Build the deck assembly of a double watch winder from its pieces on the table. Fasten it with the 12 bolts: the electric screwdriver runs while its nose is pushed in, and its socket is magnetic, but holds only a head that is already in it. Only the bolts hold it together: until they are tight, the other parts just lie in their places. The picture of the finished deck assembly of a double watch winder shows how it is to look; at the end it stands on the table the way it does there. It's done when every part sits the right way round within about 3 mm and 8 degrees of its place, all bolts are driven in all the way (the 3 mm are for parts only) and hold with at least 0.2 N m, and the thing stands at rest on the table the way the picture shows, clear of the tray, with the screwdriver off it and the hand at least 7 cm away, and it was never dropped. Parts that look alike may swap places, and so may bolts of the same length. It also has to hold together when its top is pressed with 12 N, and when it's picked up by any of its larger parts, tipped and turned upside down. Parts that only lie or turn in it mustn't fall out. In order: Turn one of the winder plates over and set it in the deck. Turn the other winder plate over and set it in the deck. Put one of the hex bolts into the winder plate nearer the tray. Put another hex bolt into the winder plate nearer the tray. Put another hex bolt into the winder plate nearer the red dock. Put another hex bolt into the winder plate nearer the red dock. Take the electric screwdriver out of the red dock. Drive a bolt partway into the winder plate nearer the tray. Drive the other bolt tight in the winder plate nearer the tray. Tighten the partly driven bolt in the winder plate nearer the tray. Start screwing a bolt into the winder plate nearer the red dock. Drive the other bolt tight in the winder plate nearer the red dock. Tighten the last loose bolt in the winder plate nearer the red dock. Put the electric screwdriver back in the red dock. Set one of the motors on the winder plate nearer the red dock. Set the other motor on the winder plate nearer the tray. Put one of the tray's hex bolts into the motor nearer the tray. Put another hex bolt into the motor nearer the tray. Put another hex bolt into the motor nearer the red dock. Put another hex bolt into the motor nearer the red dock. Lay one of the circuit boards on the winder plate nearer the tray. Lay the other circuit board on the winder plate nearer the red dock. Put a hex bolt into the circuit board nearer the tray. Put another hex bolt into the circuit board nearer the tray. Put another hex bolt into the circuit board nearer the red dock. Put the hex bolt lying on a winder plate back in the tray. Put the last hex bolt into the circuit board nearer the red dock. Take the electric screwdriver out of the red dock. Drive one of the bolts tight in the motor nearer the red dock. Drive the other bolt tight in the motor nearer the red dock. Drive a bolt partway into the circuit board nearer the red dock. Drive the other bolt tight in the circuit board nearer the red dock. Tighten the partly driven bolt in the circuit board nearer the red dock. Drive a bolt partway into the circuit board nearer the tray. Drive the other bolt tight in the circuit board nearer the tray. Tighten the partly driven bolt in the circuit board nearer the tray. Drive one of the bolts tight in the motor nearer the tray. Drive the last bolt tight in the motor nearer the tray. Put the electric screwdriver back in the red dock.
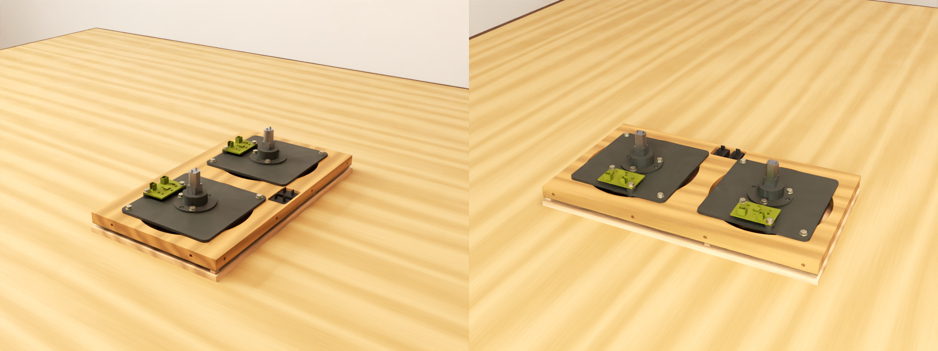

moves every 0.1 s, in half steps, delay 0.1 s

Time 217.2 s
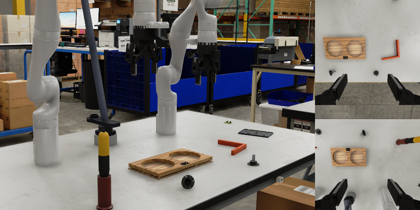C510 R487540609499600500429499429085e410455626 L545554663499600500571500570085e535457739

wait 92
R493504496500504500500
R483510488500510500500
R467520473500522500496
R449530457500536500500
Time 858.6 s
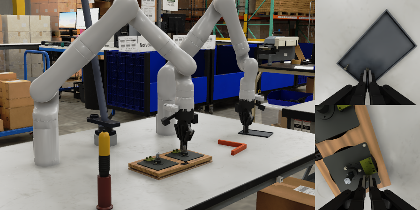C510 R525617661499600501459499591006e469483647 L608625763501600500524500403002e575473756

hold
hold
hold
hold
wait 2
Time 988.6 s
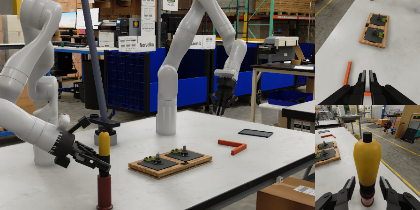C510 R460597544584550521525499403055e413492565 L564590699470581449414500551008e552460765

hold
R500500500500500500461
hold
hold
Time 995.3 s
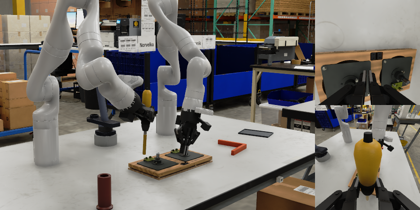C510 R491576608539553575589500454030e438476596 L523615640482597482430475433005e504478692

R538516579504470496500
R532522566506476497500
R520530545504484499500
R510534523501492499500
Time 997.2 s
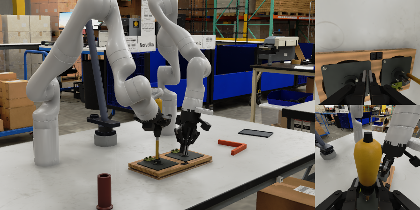C510 R498586623524549584596498473030e450484595 L523615639482597482430474433005e504478692

R485508492506500492500 L500508500
R487508495505500490500 L500512500
R490508498503500492500 L500514500
R494508500 L500512500500498500500
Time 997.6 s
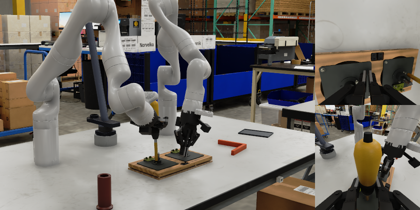C510 R495588622527545585596493473030e449487590 L522618640482597482430475433005e504479691

R497506500 L500510500
R499506499 L500510503
R499506499 L500510503
R499506499 L498512504
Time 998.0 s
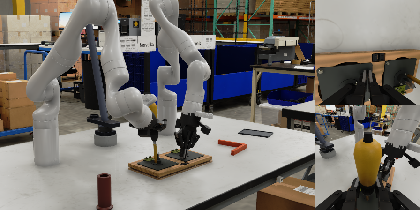C510 R495589622528544585596493473030e450488589 L523618639482597481431474432004e505479690

R499508499500500500500
R500510500
hold
hold
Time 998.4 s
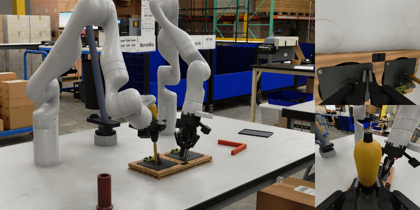C510 R495590622528544585596492473030e450488589 L523618639482597481431474432004e505479691

hold
R497506503
hold
R499504499
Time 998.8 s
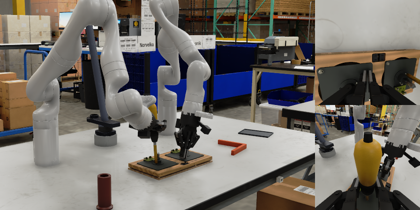C510 R495590622528544585596492473030e450488589 L523618640482597481431474432004e505479691

R504504499498500507500
R513506502497500514500
R514504503495500515500
R508504503 L498512504
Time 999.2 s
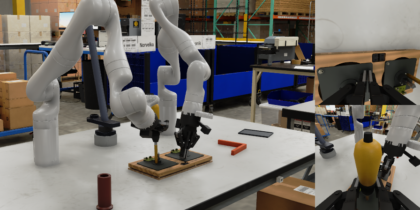C510 R497590622525547585596498473030e452488591 L523618640482597481431474432004e505479691

hold
hold
hold
hold
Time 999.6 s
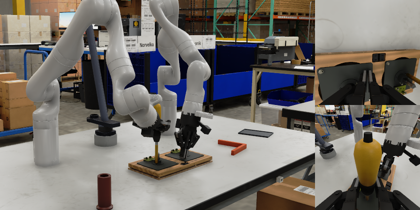C510 R497590622525547585596499473030e452488592 L523618640482597481431474432004e505479691

R499506499
R499508499
R499510499
R497510500
R497512500
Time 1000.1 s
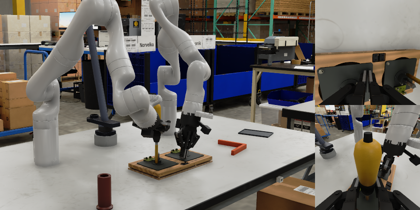C510 R497591622525547585596499473030e452488591 L523618640482597481431474432004e505479691

hold
R497510500
R496512501
R496512498
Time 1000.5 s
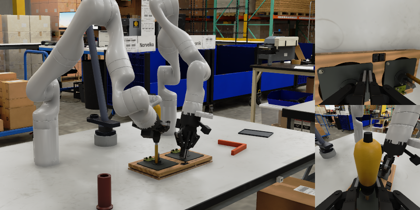C510 R497591622525547585596498473030e452488591 L523618640482597481431474432004e505479691

hold
hold
R499510499
hold
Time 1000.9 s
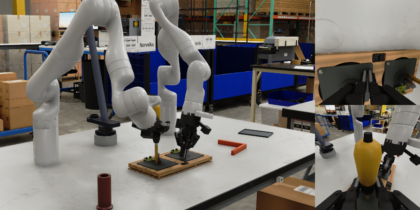C510 R497591622525547585596498473030e452489591 L523618640482597481431474432004e505479691

R499512499
hold
hold
R496512498
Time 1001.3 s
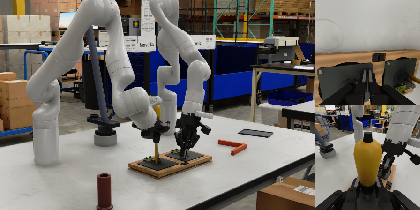C510 R497591622525547585596498473030e452489591 L523618640482597481431474432004e505479691

R496514498
hold
R499514499
hold
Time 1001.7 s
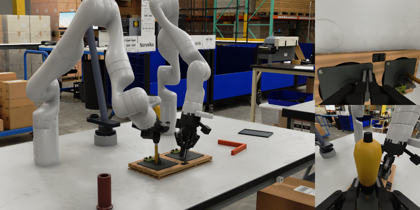C510 R497591622525547585596498473030e452489591 L523618640482597481431474432004e505479691

hold
hold
hold
hold
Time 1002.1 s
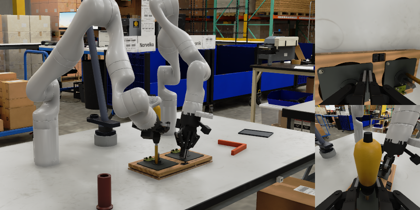C510 R497592622525547585596498473030e452489591 L523618640482597481431474432004e505479691

hold
hold
hold
hold
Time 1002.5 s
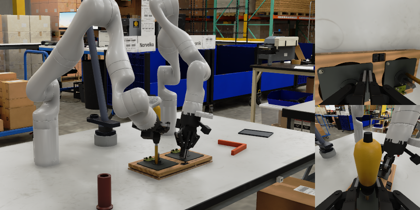C510 R497592622525547585596498473030e452489591 L523618640482597481431474432004e505479691

hold
hold
hold
hold
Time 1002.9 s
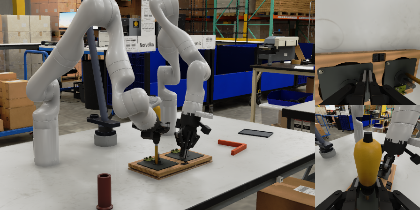C510 R497592622525547585596498473030e452489591 L523618640482597481431474432004e505479691

hold
hold
hold
hold
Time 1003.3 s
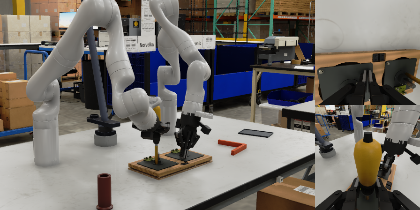C510 R497592622525547585596498473030e452489591 L523618640482597481431474432004e505479691

hold
hold
hold
hold
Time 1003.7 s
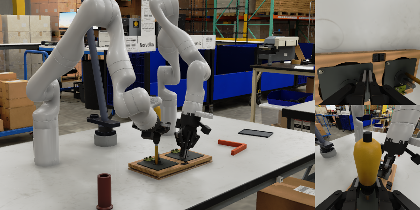C510 R497592622525547585596498473030e452489591 L523618640482597481431474432004e505479691

hold
hold
hold
hold
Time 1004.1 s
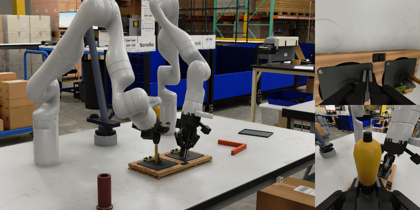C510 R497592622525547585596498473030e452489591 L523618640482597481431474432004e505479691

hold
hold
hold
hold
